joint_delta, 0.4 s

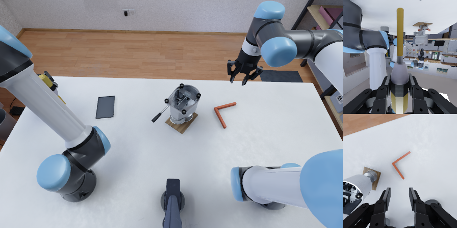R joints 3 -13 110 97 89 18, 447 -263 288, -1 1 -100, -26 -97 -1, 40. L joints -53 29 90 29 74 0, 410 554 247, -36 -93 -1, 93 -36 0, 34. Camera -91 2 850, 53 2 -85, 3 -100 0

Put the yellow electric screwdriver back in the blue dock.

R375471554525508496500 L408555420472514497490
